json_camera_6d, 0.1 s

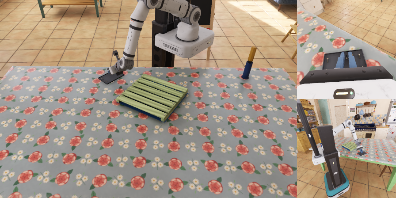R -247 -183 1597, -54 11 83, 73 -43 53, 12. Base. Camera 1672, 0 -77 -64
{"arm": {"position": [-0.247, -0.183, 1.597], "rotation": [-0.418, -0.896, -0.150, 0.731, -0.430, 0.530], "gripper": 0.012}, "base": [0.000, 0.000, 0.000]}

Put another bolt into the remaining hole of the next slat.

{"arm": {"position": [-0.247, -0.183, 1.597], "rotation": [-0.418, -0.896, -0.150, 0.731, -0.430, 0.530], "gripper": 0.012}, "base": [0.000, 0.000, 0.001]}
